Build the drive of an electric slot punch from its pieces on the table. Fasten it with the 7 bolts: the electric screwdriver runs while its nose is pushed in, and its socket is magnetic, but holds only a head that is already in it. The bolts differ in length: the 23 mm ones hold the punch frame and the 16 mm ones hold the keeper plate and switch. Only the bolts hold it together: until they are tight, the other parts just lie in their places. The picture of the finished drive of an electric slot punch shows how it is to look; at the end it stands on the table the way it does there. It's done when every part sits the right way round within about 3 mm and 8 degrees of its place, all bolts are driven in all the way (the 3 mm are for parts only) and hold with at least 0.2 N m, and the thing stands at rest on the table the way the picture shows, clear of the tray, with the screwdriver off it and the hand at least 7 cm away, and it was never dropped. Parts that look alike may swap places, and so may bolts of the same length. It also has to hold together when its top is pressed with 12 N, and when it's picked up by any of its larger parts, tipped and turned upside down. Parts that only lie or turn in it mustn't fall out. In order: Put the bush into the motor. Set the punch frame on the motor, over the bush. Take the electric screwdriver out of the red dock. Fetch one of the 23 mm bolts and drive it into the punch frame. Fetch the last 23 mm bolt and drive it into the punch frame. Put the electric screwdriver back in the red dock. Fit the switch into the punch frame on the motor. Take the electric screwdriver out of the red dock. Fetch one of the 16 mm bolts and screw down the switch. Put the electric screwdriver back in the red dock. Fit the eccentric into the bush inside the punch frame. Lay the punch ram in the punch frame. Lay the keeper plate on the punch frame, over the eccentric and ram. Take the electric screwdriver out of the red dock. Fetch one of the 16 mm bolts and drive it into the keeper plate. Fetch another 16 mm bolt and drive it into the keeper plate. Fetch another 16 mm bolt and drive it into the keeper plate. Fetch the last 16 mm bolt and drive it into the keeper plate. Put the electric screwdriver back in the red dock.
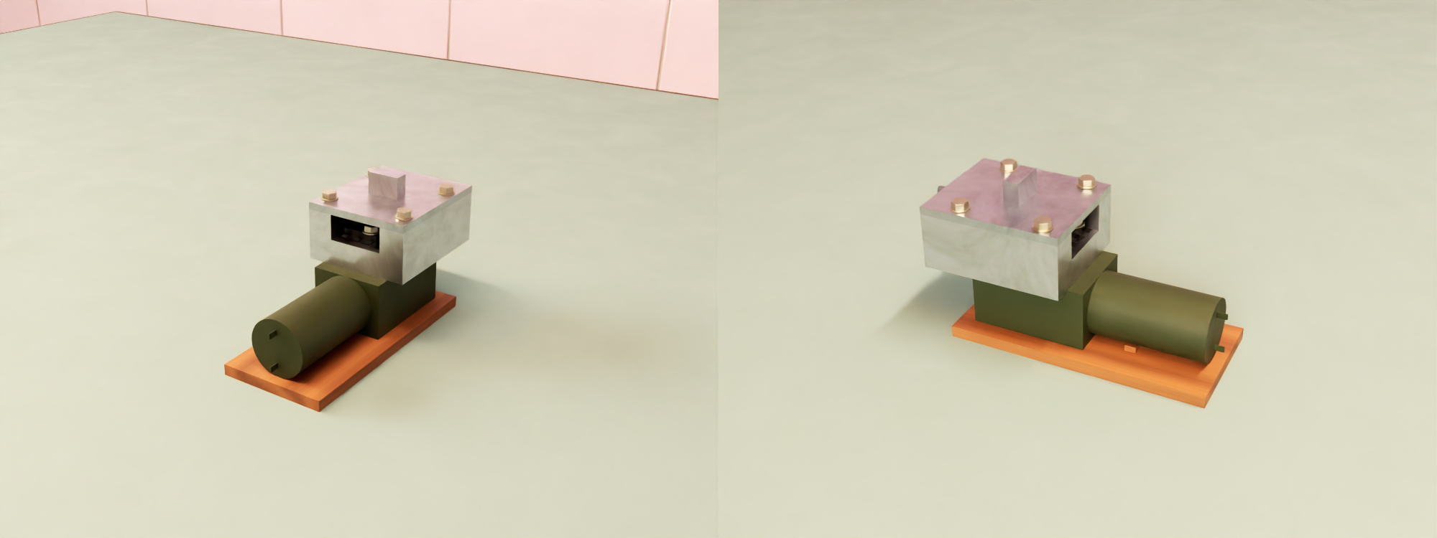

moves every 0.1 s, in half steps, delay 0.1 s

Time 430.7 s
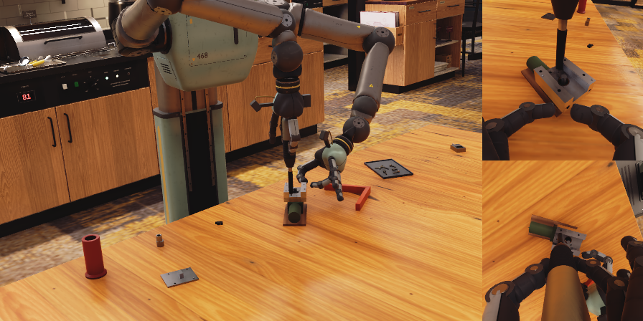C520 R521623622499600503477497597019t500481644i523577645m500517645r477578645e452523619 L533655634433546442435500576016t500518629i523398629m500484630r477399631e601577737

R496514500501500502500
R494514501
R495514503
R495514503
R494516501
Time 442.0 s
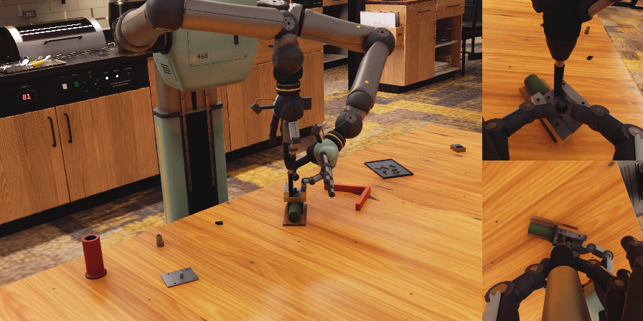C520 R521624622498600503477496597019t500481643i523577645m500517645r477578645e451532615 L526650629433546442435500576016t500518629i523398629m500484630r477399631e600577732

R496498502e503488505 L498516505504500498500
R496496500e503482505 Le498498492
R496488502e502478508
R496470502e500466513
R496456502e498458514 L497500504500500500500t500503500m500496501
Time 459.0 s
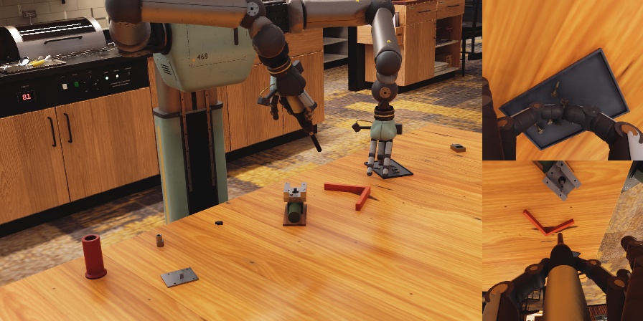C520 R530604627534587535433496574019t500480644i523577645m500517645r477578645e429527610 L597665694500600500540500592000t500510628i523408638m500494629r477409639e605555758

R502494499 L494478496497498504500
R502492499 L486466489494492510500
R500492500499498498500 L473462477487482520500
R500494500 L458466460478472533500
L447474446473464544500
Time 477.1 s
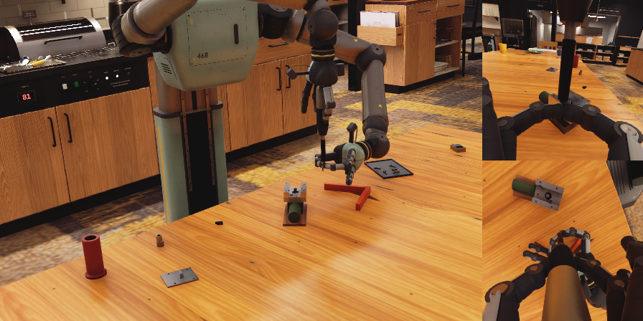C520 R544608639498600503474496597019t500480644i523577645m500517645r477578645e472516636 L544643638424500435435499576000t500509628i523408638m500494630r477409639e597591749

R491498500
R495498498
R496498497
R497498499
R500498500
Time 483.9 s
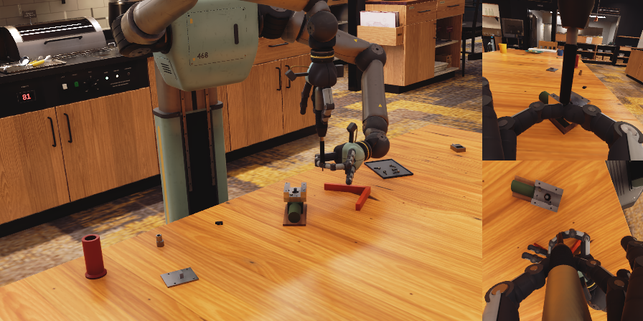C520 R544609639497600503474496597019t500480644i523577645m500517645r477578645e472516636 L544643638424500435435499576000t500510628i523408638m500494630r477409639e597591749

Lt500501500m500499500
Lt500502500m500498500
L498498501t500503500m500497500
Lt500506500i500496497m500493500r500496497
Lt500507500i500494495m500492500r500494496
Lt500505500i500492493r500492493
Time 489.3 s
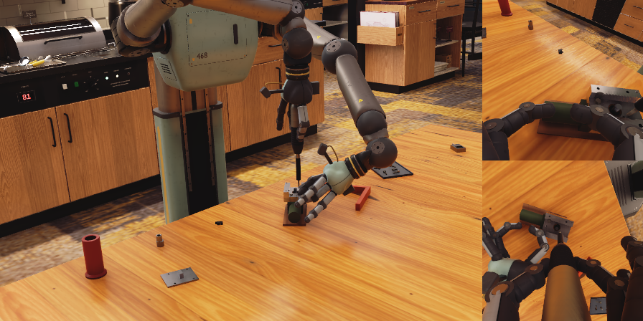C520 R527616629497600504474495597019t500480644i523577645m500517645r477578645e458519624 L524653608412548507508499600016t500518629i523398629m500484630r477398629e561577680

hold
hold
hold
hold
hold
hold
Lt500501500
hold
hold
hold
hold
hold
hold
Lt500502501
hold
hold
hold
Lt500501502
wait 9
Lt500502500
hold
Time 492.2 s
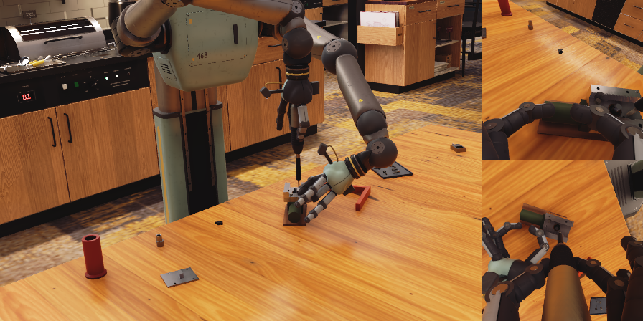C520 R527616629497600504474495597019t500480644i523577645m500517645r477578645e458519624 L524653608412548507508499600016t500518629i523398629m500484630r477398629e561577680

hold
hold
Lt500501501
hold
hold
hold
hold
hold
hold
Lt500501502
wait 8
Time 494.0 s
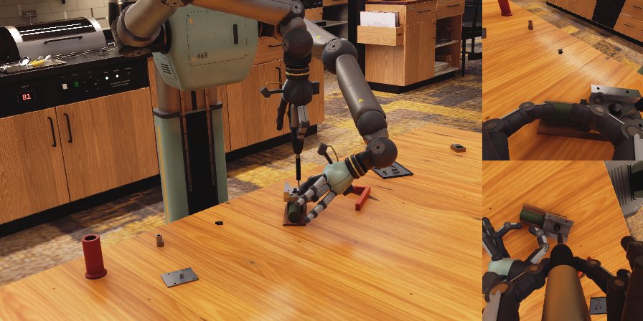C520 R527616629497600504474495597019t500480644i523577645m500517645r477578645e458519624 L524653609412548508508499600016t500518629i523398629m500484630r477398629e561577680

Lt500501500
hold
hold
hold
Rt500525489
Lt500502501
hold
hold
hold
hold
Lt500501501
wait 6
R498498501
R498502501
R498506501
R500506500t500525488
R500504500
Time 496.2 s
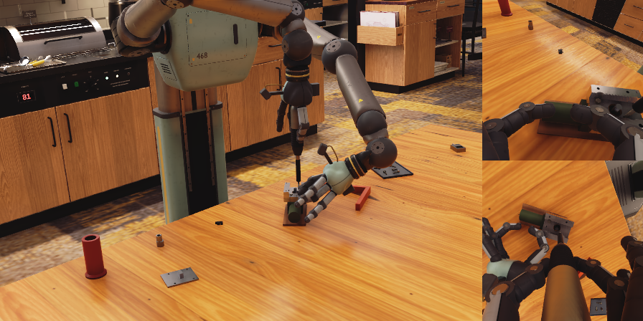C520 R527618629497600505474495597019t500480644i523577645m500517645r477578645e458520623 L524653608412548507508499600016t500518629i523398629m500484630r477398629e561577680

R498504501
R498502501
hold
hold
hold
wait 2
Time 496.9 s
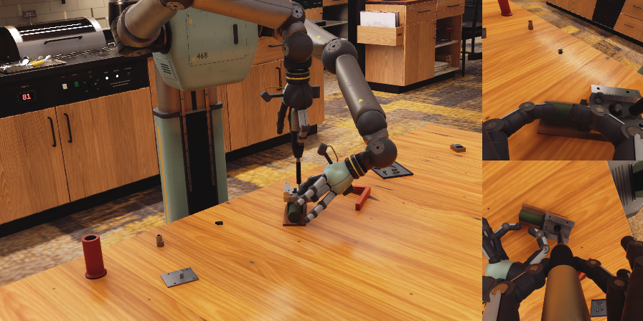C520 R527619629497600504474495597019t500480644i523577645m500517645r477578645e458521623 L524653609412548508508499600016t500518630i523398629m500484630r477398629e561577680

hold
hold
hold
hold
hold
hold
hold
hold
hold
Lt500501502
hold
hold
Lt500501501
hold
hold
hold
Lt500501500
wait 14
Rm500462477
hold
hold
hold
hold
hold
hold
hold
hold
hold
hold
R498502501
R498508501
R499510503 L498508505
R499512503
R498512501
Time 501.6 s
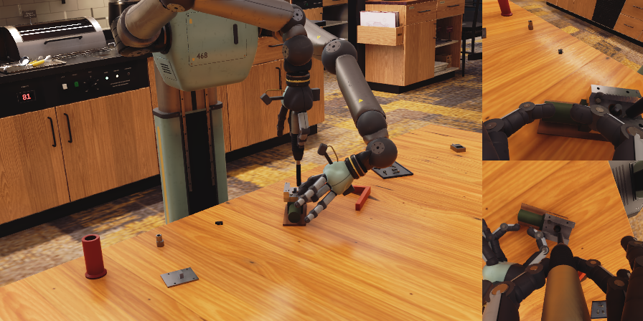C520 R527621629497600504474495597019t500480644i523577645m500517645r477578645e459522623 L524653608412548508508499600016t500518629i523398629m500484630r477398629e561577680

R498512501
R496510502
R496512502
R496512502
hold
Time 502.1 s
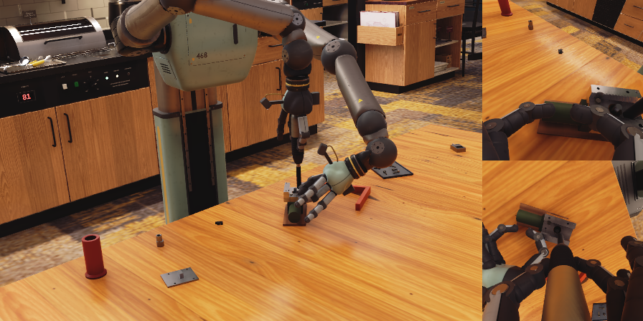C520 R527623629498600504474495597019t500481644i523577645m500517645r477578645e459523622 L524653609412548507508499600016t500518629i523398629m500484630r477398629e561577680

R496510502
R496512502
R496512502
R496514502
hold
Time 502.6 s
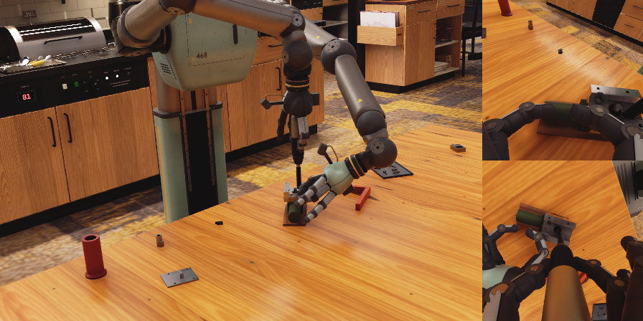C520 R527624629498600504474495597019t500481643i523577645m500517645r477578645e459524622 L524653609412548507508499600016t500518629i523398629m500484630r477398629e561577680

hold
hold
R496514502
Lt500502501
hold
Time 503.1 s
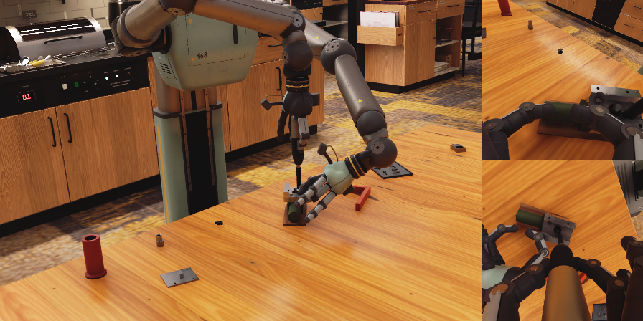C520 R527624629498600504474495597019t500481643i523577645m500517645r477578645e459524622 L524653609412548507508499600016t500517629i523398629m500484630r477398629e561577680

R496514502
hold
hold
R496514502
hold
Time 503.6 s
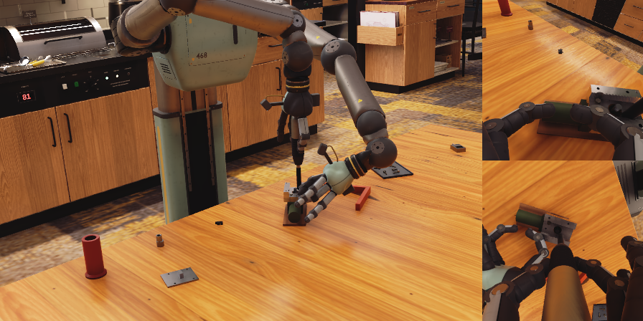C520 R527624629498600504474495597019t500481643i523577645m500517645r477578645e459524622 L524653609412548507508499600016t500518629i523398629m500484630r477398629e561577680

hold
R495514503
hold
R496514502
hold
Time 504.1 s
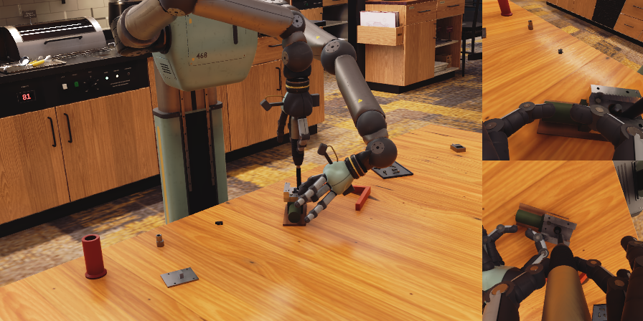C520 R527625629498600504474495597019t500481643i523577645m500517645r477578645e459524622 L524653609412548507508499600016t500518629i523398629m500484630r477398629e561577680

hold
hold
hold
hold
hold
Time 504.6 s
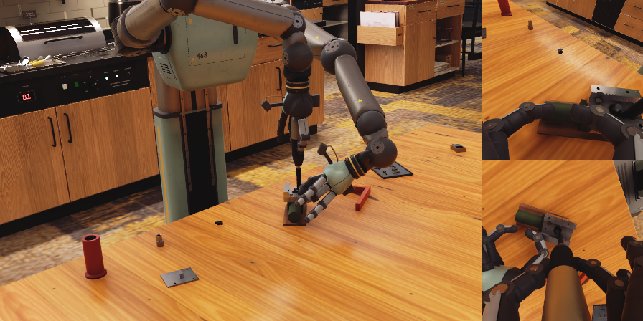C520 R527625629498600504474495597019t500481643i523577645m500517645r477578645e459524622 L524653609412548508508499600016t500518629i523398629m500484630r477398629e561577680

R496514502
hold
hold
R496514502 Lt500502502
hold
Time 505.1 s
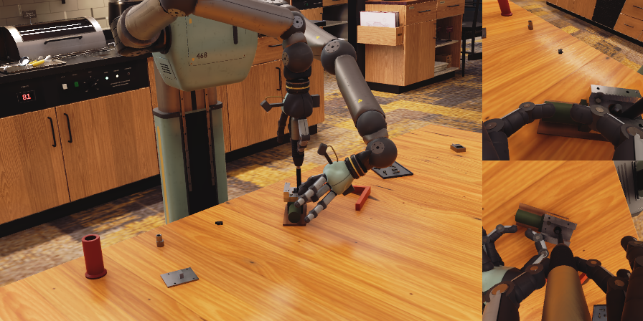C520 R527625629498600504474495597019t500481643i523577645m500517645r477578645e459525622 L524653609412548507508499600016t500518629i523398629m500484630r477398629e561577680

hold
R496514502 Lt500502501
hold
R495514503
Rt500525488m500462478
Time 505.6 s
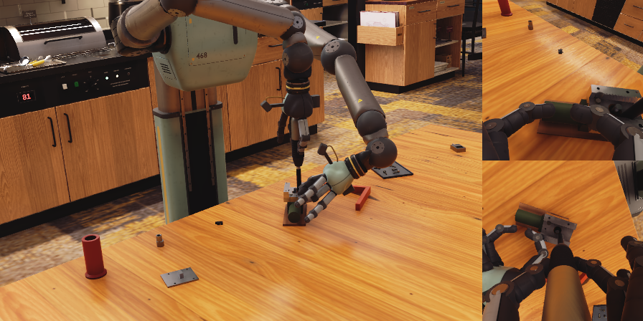C520 R527625629498600504474495596019t500481643i523577645m500517645r477578645e459525622 L524653609412548507508499600016t500518629i523398629m500484630r477398629e561577680

R496514502
hold
hold
hold
hold
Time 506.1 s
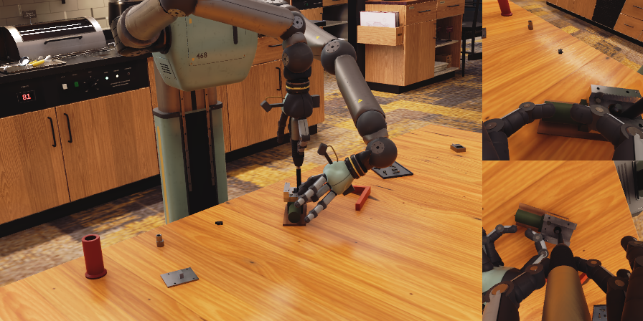C520 R527625629498600504474495597019t500481643i523577645m500517645r477578645e459525622 L524653609412548507508499600016t500518629i523398629m500484630r477398629e561577680

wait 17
Lt500502500
hold
hold
Lt500502501
hold
hold
hold
Lt500502502
hold
hold
hold
hold
hold
hold
hold
hold
Lt500501501
hold
hold
hold
hold
hold
hold
Lt500502502
hold
hold
hold
hold
hold
hold
hold
hold
Lt500501501
hold
R496512502
R498502501
R500494500
R500492500
R498488501
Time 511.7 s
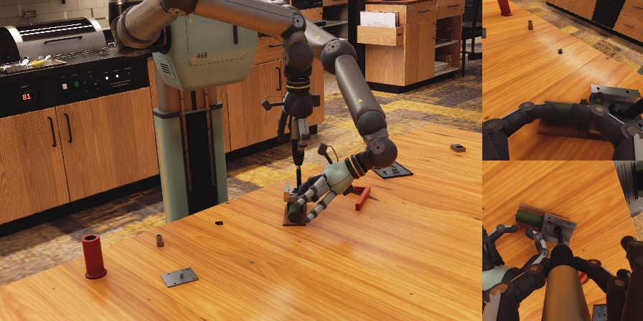C520 R527624629497600504474495597020t500480643i523577645m500517645r477578645e459524622 L524653609412548508508499600016t500518630i523398629m500484630r477398629e561577680

R497474499 Lt500501500
R496460500 L496506506t500503500m500498500
R496460502 L496498506t500508500m500494500
R496466502 L495490504497498504500t500512501m500492500
R489480496 L497486504t500512501
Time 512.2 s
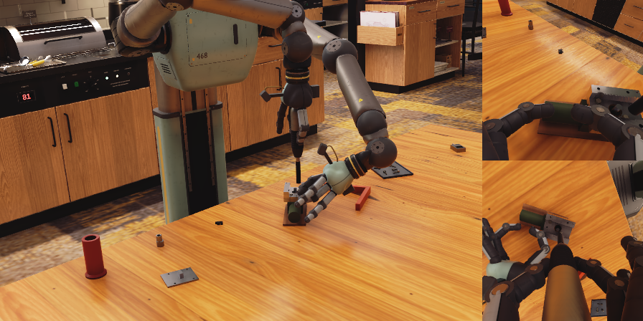C520 R527618629497600504474495597020t500480644i523577645m500517645r477578645e458520623 L524652609413548507508499600020t500520629i523398629m500482630r477398629e562576680

R477492489 L499484503t500505500
R455496475 L497478504t500499499
R434494461 L498472505t500497499
R422492453e433490477 L507478510498500496500
R416490450 L518484514497500490500t500498500
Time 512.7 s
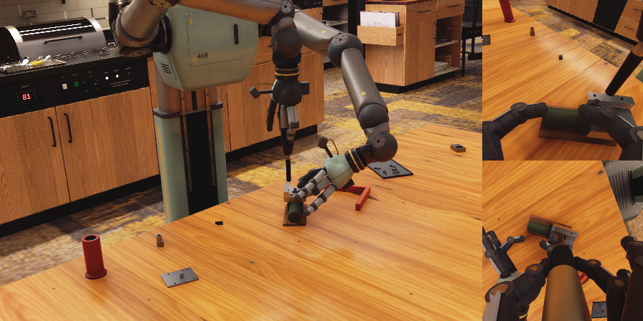C520 R518615623497600504474495596020t500480644i523577645m500517645r477578645e449518619 L524648609412547506507500600034t500527629i523398629m500476630r477398629e566572682

R416490450 L537482526499500480500
R415492448 L554474538499500471500
R414494446 L568470545497500466500
R416494445e430496494 L577468549497500461500
R414492446 L580468550498500459500e524414531
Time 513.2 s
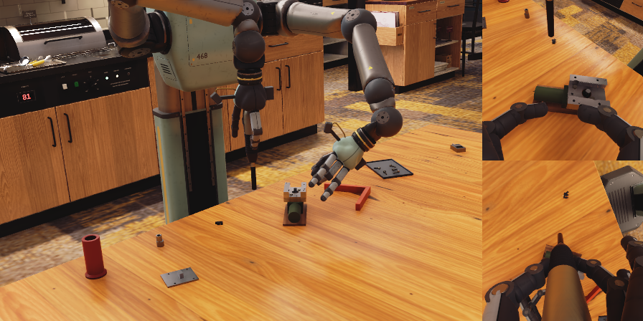C520 R495614608497600505474495596020t500480644i523577645m500517645r477578645e426517614 L536642616423564505506500600032t500526629i523398629m500476630r477398629e577555688

R413490449 L579470548498502459500e519430531
R413492449 L577470549498502459500e518444533
R413492449 L576470552498502459500e520456537
R412492447 L579466553498502459500e522462541
R411494445 L580468555498500459500e523474542
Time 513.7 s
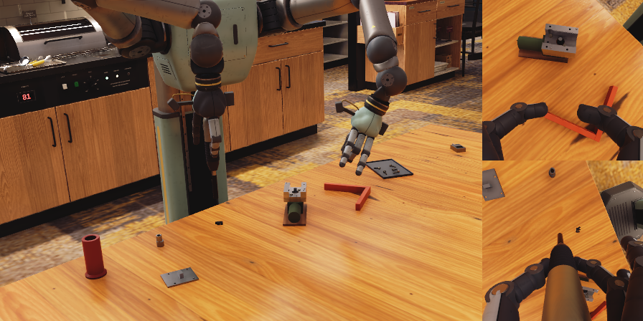C520 R471612593498600505474495596020t500480644i523577645m500517645r477578645e406516615 L559635629453588502507501600032t500526629i523398629m500476630r477398629e586535700

R412494447 L579468553499500461500e521478543
R411494450 L579472553499500461500e519482540
R411494450 L572474547500500462500
R414490446 L559478538500500467500
R414490446m500462477 L539486526498500479500
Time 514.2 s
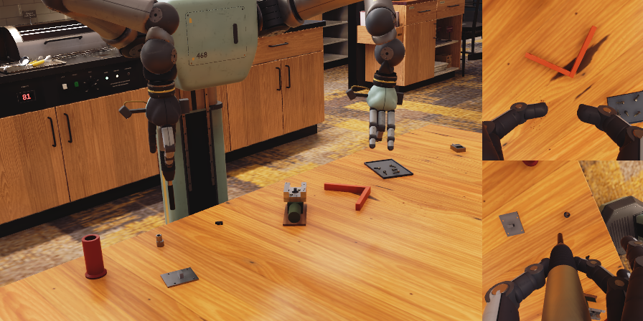C520 R446611578498600505474495596020t500480644i523577645m500517645r477578645e390518617 L582627643488599500507501600032t500526629i523398629m500476630r477398629e592528714

R414490446 L524492517499500489500
R416490450 L511496508500502496500
R413492449e491504504 L504498503501500497500
R413492449
R419492453498500501500 L499498503500500500500
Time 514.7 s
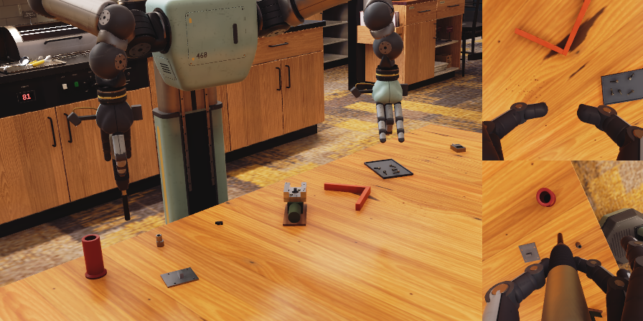C520 R422610563498600505474494596020t500480644i523577645m500517645r477578645e383521619 L588625647499600499507501600032t500526629i523398629m500476630r477398629e593525717

R434498461
R451504473
R472504484
R489504496
hold
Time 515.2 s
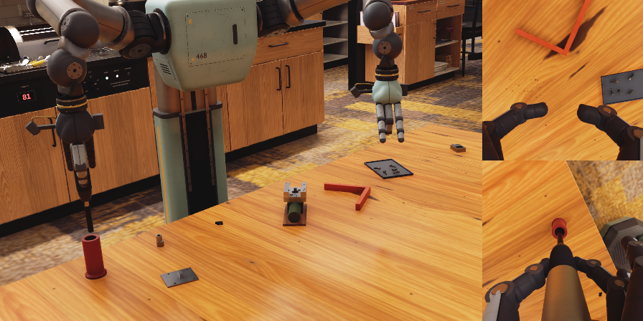C520 R406611552498600505474495596020t500480644i523577645m500517645r477578645e383523618 L588625647499600499507501600032t500526629i523398629m500476630r477398629e593525717

hold
hold
hold
hold
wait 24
R500500504
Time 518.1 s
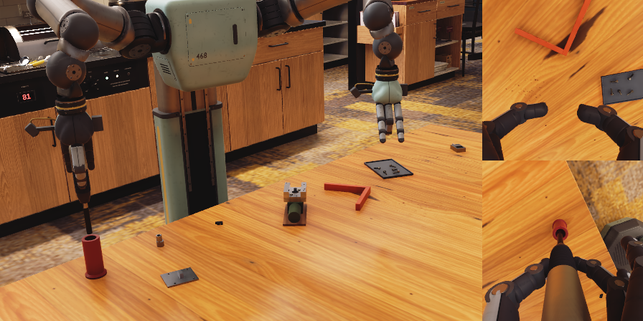C520 R406611552497600505474495596020t500480644i523577645m500517645r477578645e383523618 L588625647499600499507501600032t500526629i523398629m500476630r477398629e593525717

R500506504
R501522506
R503540505e494530492
R503556505
R500566504e495546489
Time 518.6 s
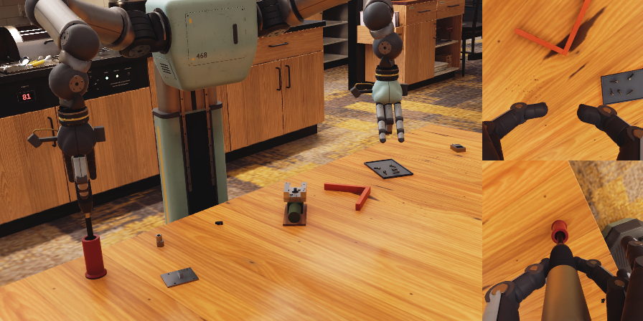C520 R406619553497600505474495596020t500480644i523577645m500517645r477578645e382527617 L588625647499600499507501600032t500526629i523398629m500476630r477398629e593525717

R500562504497500499500
R500550504
R502532504e505526491
R500520504500500500500
R499510503
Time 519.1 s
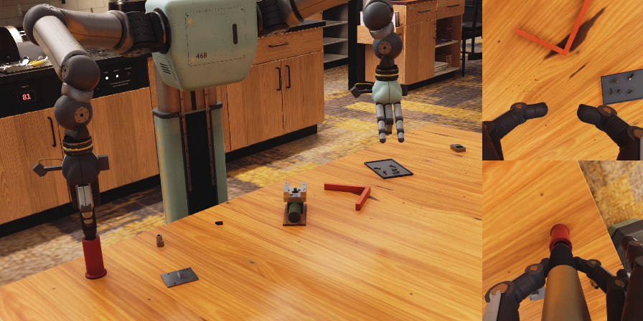C520 R406634553498600504474496597020t500480644i523577645m500517645r477578645e380537615 L588625647499600499507501600032t500526629i523398629m500476630r477398629e593525717

R501504502e505514496
hold
hold
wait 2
Rt500524489m500463479
R500498504t500512496m500481492
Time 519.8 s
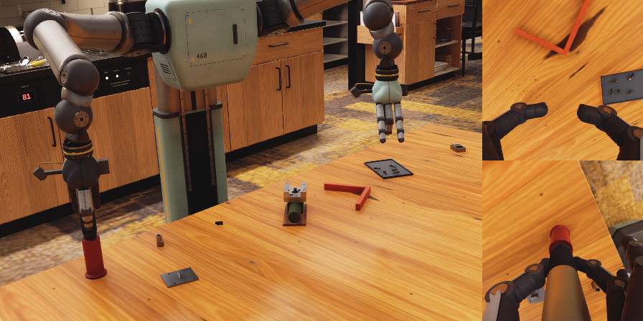C520 R406635553498600504474496597021t500480644i523577645m500518646r477578645e380539615 L588625647499600499507501600032t500526629i523398629m500476630r477398629e593525717

Rt500499500m500499500
Rm500501500
hold
Rt500500499
Rt500499500m500501500
Rt500495500i500503499m500505500r500503499
Rt500489500i500513493m500511500r500513493
Rt500486500i500514492m500513500r500517490
Rt500488501i500514492m500511501r500517489
Rt500493501i500512492r500512491
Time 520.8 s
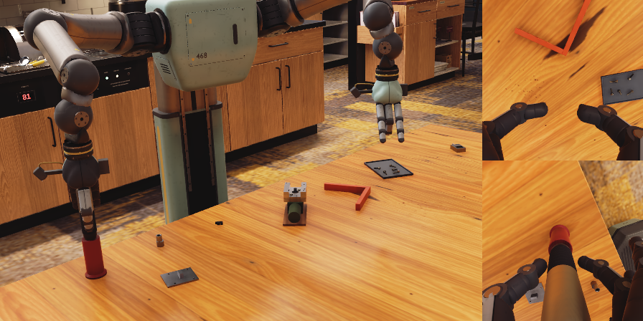C520 R406635553498600504474496597042t500469644i523587640m500529646r477589640e379539615 L588625647499600499507501600032t500526629i523398629m500476630r477398629e593525717

Ri500510492r500508494
Rm500502500
Rr500504497
Ri500502498
hold
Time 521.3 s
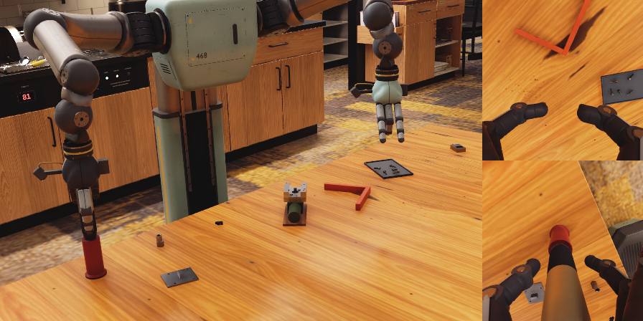C520 R405635553498600504474496597056t500462645i523598634m500536647r477602630e379539615 L588625647499600499507501600032t500526629i523398629m500476630r477398629e593525717

Ri500505496r500501499
R501494502
R499490503i500506494
R495490503i500503497
R481490498i500503497
R466490494
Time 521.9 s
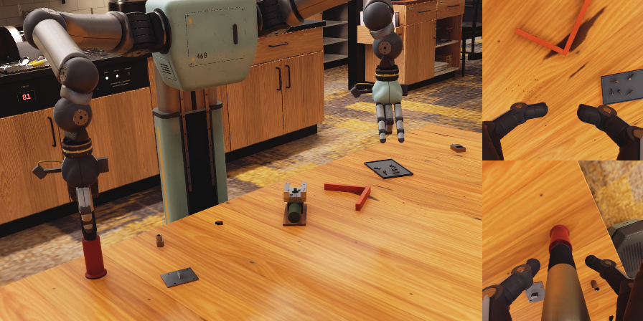C520 R405634553498600504474496597056t500462645i523600632m500536647r477601630e379539615 L588625647499600499507501600032t500526629i523398629m500476630r477398629e593525717

R455492491
R449494487
R455496489
R463498493
R479498499
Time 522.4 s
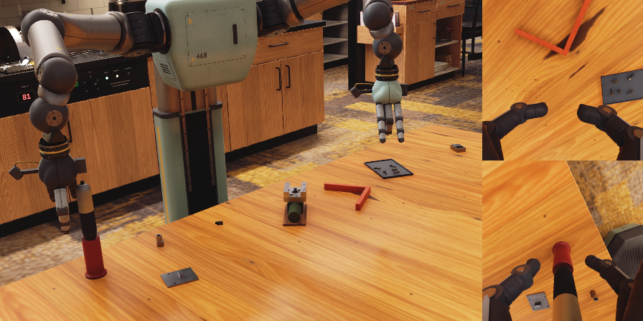C520 R393633549498600504474495597056t500462645i523600631m500536647r477601630e378540616 L588625647499600499507501600032t500526629i523398629m500476630r477398629e593525717

hold
hold
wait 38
Rt500499500
Rt500492502m500507501
Rt500479504m500520503
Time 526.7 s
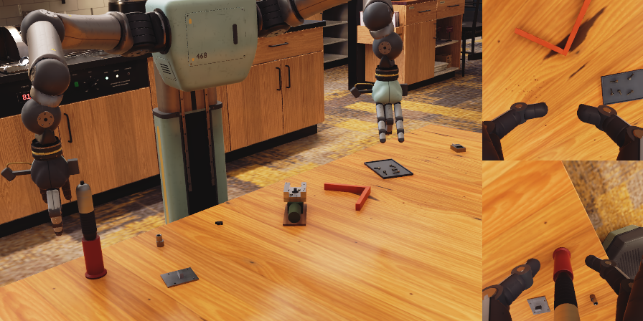C520 R391633549498600504474496597056t500462645i523600631m500536647r477601630e377540616 L588625647499600499507501600032t500526629i523398629m500476630r477398629e593525717

Rt500469501m500530501
Rt500472499m500530498
hold
Rt500489497
hold
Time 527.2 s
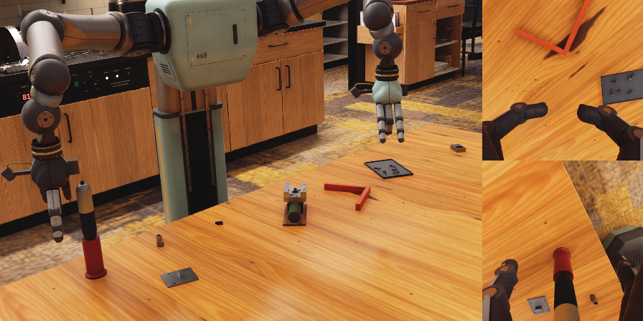C520 R391633549498600504474496597124t500430647i523600631m500571648r477601630e377540616 L588625647499600499507501600032t500526629i523398629m500476630r477398629e593525717

hold
hold
hold
hold
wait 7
R502492504500498500500
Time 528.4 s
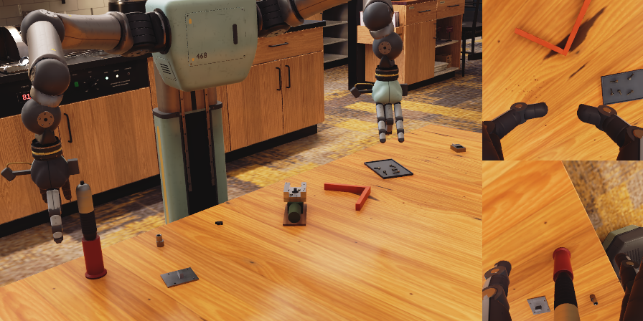C520 R391633549498600504474496597126t500424645i523601631m500574647r477601630e377540616 L588625647499600499507501600032t500526629i523398629m500476630r477398629e593525717

R504486503500496500500i500502498
R519476506500490500500t500504500m500496500
R537464513499480498500t500507500m500493500
R557456517499474498500t500510500m500490500
R572454521499472498500t500510499m500490499
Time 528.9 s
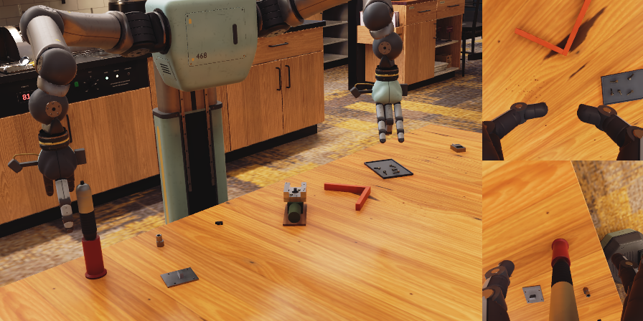C520 R396627550498600503463496593121t500430645i523600632m500568647r477601630e377537616 L588625647499600499507501600032t500526629i523398629m500476630r477398629e593525717

R586452525500468500500t500509499m500490499
R590456525500468500500t500508500m500490500
R590466530501468497500t500507500m500490500e532472493
R583482538501468497500t500506500m500489500
R574504547499468498500t500507500m500489498
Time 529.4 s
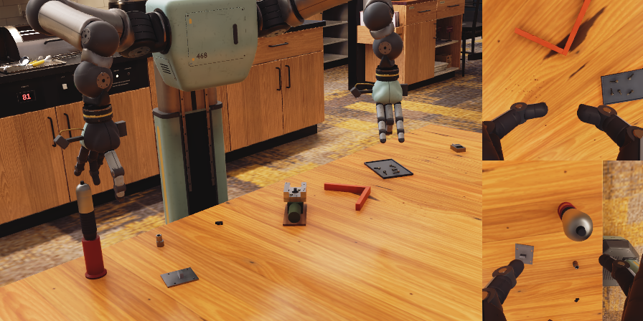C520 R420617557498600503437497578092t500442645i523600632m500552647r477601630e382530616 L588625647499600499507501600032t500526629i523398629m500476630r477398629e593525717

R566528554499468498500t500508500m500489493
R562544559501468497500t500508500m500489489
R558550561501468497500t500509498m500490486
R558554565499468498500t500509495m500490490
R560556569499468498500t500509492m500490495e523512487
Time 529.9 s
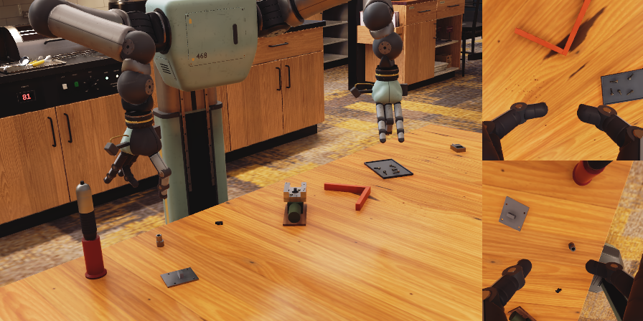C520 R438627571499600502416498555062t500453644i523600632m500533633r477601630e384532615 L588625647499600499507501600032t500526629i523398629m500476630r477398629e593525717

R559554567501470497500t500509489m500490499
R559554567501470497500t500509488m500495500
R560554569499468498500t500509491m500495500e535534481
R560552569499468498500t500508495
R560552569499468498500t500507499m500498500
